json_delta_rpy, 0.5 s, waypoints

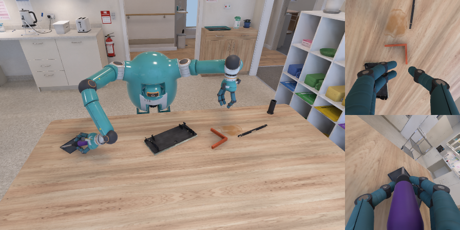R 505 -447 815, -35 -85 -40, -74 -1 67, 24, tips 0 -20 144, 12 22 145, -12 20 146. L 522 379 1022, 0 0 -100, 91 41 0, 24, tips 0 21 145, 12 -20 147, -12 -20 147. Base. Camera 1442 -44 1586, -83 12 -55, 14 99 0

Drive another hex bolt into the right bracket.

{"right": {"position": {"x": -1.0, "y": -0.8, "z": 0.1}, "grip": 0.07, "thumb": {"thumb_x": 0.0, "thumb_y": 26.4, "thumb_z": -12.3}, "index": {"index_x": 0.0, "index_y": -23.5, "index_z": -9.7}, "middle": {"middle_x": 0.0, "middle_y": -20.7, "middle_z": -8.8}}, "left": {"position": {"x": -0.2, "y": 0.2, "z": 0.0}, "thumb": {"thumb_x": 0.0, "thumb_y": 0.7, "thumb_z": 0.1}, "index": {"index_x": 0.0, "index_y": -0.1, "index_z": -0.1}, "middle": {"middle_x": 0.0, "middle_y": -0.8, "middle_z": 0.1}}, "base": {"forward": 0.0, "left": -0.1, "turn_left": 0.0}}
